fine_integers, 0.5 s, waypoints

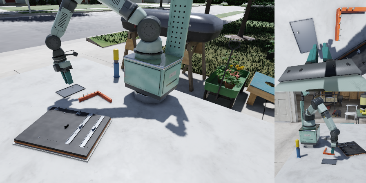R 309 -350 92, -12 15 -98, -1 99 15, 19. Camera 778 489 527, -70 -53 -48, -61 79 3
30923,-34993,9219,303,-30098,-2282,1907

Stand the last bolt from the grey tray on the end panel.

26075,-41339,7250,-2081,-24606,-1310,1907
